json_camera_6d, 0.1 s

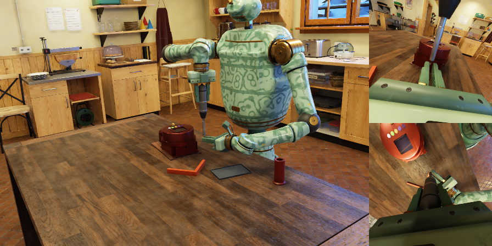R 78 -106 1453, 5 96 29, 97 -12 22, 36. L 97 73 1500, -74 -5 67, 66 -26 70, 8. Base. Camera 615, -6 -96 -29
{"right": {"position": [0.078, -0.106, 1.453], "rotation": [-0.240, -0.268, 0.933, 0.969, -0.118, 0.215], "gripper": 0.036}, "left": {"position": [0.097, 0.073, 1.500], "rotation": [-0.136, -0.965, -0.226, 0.663, -0.258, 0.703], "gripper": 0.008}, "base": [0.000, 0.000, 0.000]}

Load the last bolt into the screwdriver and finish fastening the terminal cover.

{"right": {"position": [0.078, -0.114, 1.451], "rotation": [-0.240, -0.268, 0.933, 0.969, -0.119, 0.215], "gripper": 0.026}, "left": {"position": [0.102, 0.075, 1.496], "rotation": [-0.136, -0.965, -0.224, 0.663, -0.257, 0.703], "gripper": 0.016}, "base": [0.000, 0.000, 0.000]}
